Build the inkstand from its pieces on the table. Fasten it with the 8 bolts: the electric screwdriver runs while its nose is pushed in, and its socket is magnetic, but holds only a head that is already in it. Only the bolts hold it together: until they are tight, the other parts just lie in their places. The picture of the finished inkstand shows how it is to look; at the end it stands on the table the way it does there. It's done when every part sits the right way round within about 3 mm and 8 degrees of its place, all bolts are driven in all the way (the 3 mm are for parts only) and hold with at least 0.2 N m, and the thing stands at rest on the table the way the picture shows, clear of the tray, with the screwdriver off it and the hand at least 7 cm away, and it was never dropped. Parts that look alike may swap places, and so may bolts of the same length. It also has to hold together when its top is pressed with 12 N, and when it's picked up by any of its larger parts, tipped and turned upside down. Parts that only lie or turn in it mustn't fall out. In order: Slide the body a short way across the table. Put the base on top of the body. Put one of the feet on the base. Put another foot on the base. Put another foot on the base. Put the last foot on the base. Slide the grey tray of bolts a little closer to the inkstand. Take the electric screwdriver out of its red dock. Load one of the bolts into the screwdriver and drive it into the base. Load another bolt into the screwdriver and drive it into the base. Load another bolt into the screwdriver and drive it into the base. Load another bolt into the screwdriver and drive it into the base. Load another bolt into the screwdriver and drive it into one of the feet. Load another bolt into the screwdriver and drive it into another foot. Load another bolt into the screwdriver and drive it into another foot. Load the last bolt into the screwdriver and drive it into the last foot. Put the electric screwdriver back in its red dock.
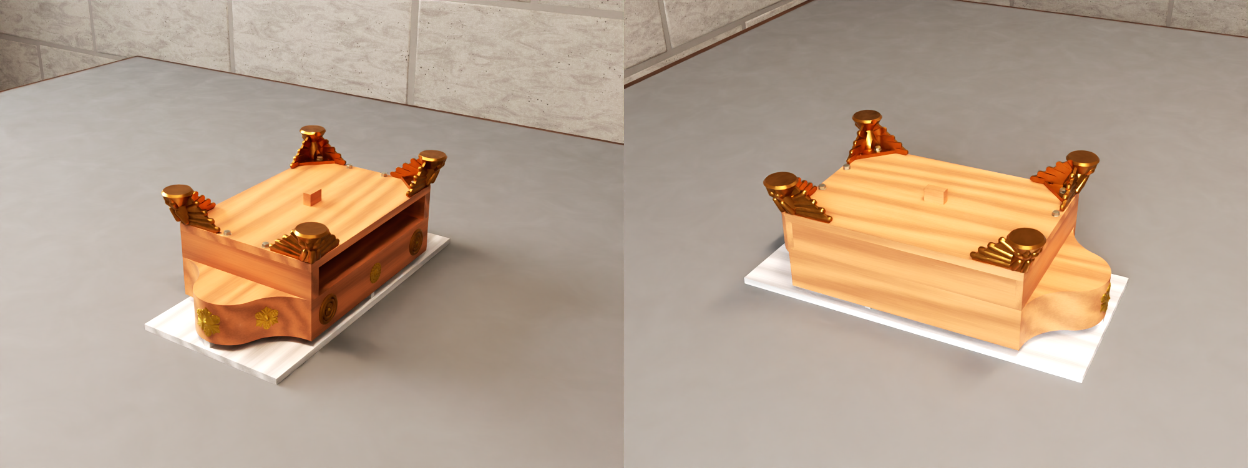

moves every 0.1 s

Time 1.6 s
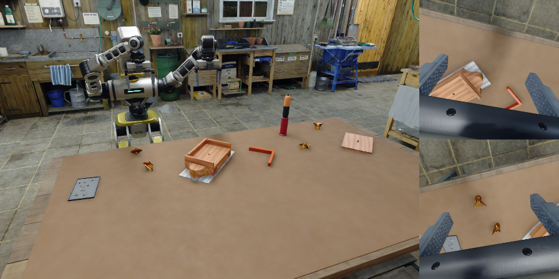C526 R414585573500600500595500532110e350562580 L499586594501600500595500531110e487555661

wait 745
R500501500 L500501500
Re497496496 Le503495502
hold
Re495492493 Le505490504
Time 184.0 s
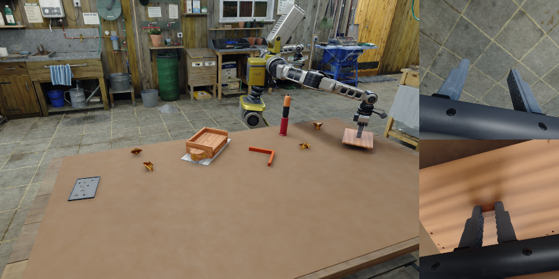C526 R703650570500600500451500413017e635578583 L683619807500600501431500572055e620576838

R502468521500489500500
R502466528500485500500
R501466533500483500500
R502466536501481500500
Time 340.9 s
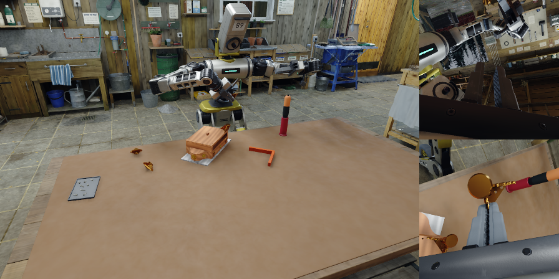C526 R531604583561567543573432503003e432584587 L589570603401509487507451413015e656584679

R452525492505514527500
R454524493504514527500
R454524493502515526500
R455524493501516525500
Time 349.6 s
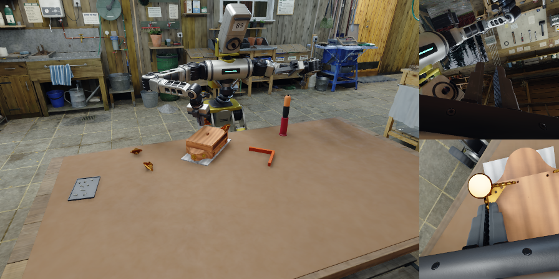C526 R490636576515594531591500458003e421583597 L589570603401509487507451413015e656584679

R500502502
R501504502
R501505501
R501505501500500499500
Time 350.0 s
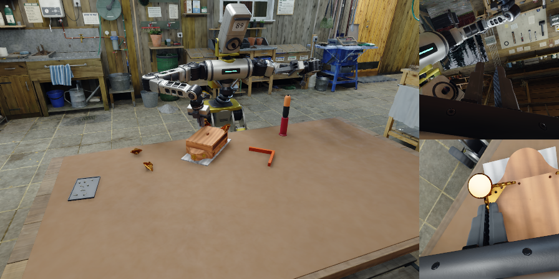C526 R490638577515594531591500458003e420583597 L589570603401509487507451413015e656584679

R500504501
R500503501
R500503500
hold
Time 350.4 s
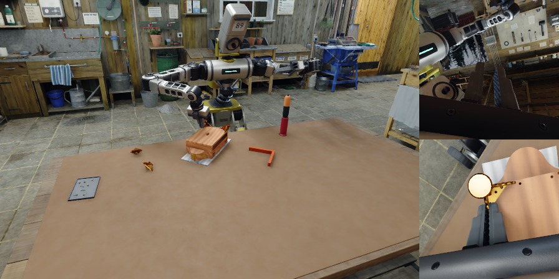C526 R490639577515594531591499458003e420583598 L589570603401509487507451413015e656584679

R501501501501500500500
R500500502
hold
R499500501 L500500500
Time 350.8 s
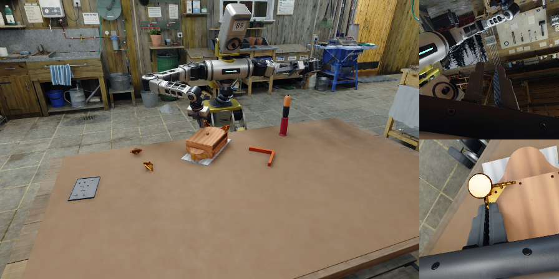C526 R490639577515594531591499458003e420584598 L589570603401509487507451413015e656584679

R499500500
R500500499
R501500499
R502500500
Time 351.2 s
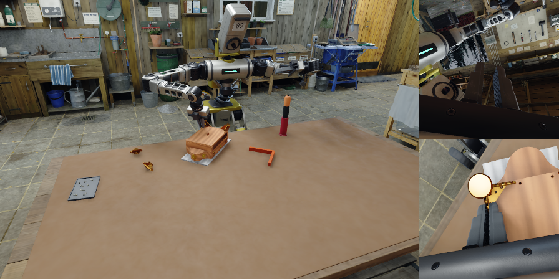C526 R490639577515594532591500458003e420584597 L589570603401509487507451413015e656584679

R502501501
R501501502
R500501502
R499502501
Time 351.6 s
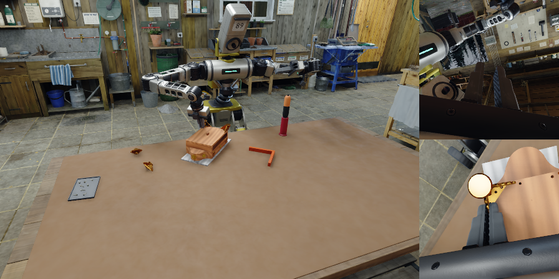C526 R490639577515594531591499458003e420584598 L589570603401509487507451413015e656584679

R499502500
hold
R500502501
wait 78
R499501501500500500514
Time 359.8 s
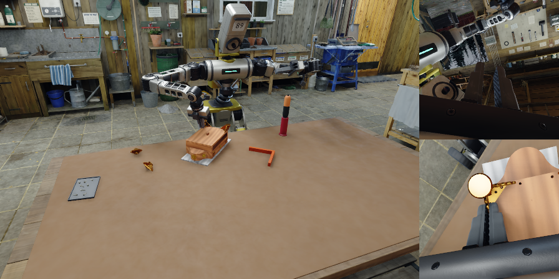C526 R490639577516594531591499458003e420584598 L589570603401509487507451413015e656584679

R499500501500500500505
R499500501500500500508
R500499500
R500498499500500500506
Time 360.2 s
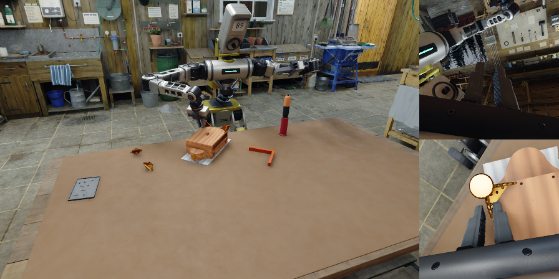C526 R490639577516594531591499458019e420584598 L589570603401509487507451413015e656584679

R499493497
R498488496500500500513
R499483495
R499481495500500500517
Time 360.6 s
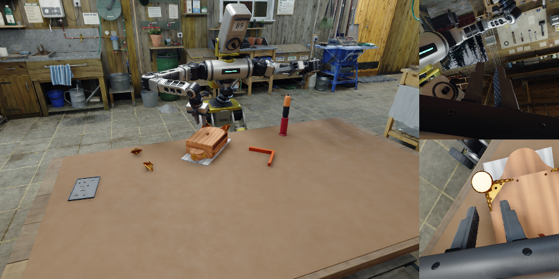C526 R489633575516594531591499458045e420582598 L589570603401509487507451413015e656584679

R500481496
R499483498500500500508
R499487500
R499491500
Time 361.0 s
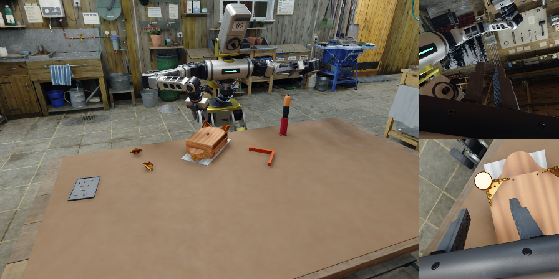C526 R489627574516594531591499458056e420581597 L589570603401509487507451413015e656584679

R500495500
hold
hold
hold
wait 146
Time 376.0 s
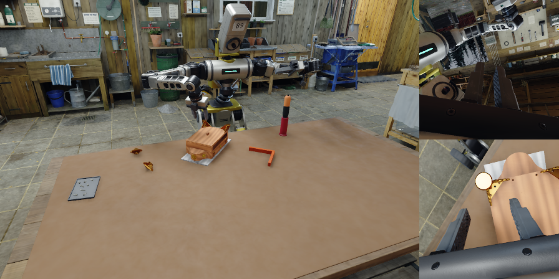C526 R489626574516594531591499458056e420580597 L589570603401509487507451413015e656584679

R501500500 L501500501 B499500505
R504500499500499500500 L503500503500499500500 B497500514
R510500497500497500500e509497491 L507500507500497500500 B494500526
R515500496500496500500 L511500510500496500500 B491500537
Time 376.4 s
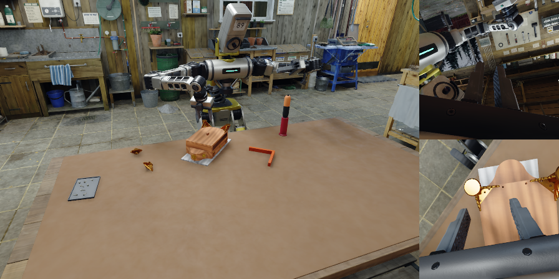C526 R497626573513594533594499465056e425580593 L595570610403509479514451414015e656583688

R517500496500495500500 L512500512499495500500 B489500547
R517500497500495500500 L510500512500495500500 B487499555
R516499498500496500500 L508500512500496500500 B486499563
R514499499500497500500 L507500511500497500500 B484499569
